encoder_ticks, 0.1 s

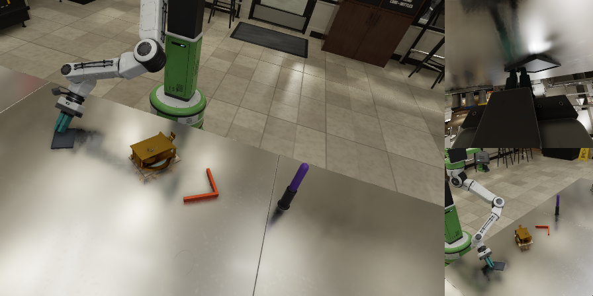R joints -32 61 119 99 -3 -66 85, 811 -165 21, 74 -9 -67, 12 99 0, 9. Torso joints 507. Base. Camera 1498 596 846, -73 -10 -68, -28 94 17
1686,2741,3401,3179,2018,1299,3013,9,507,0,0,2048

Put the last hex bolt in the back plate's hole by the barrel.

1685,2741,3402,3180,2019,1299,3012,0,507,0,0,2048
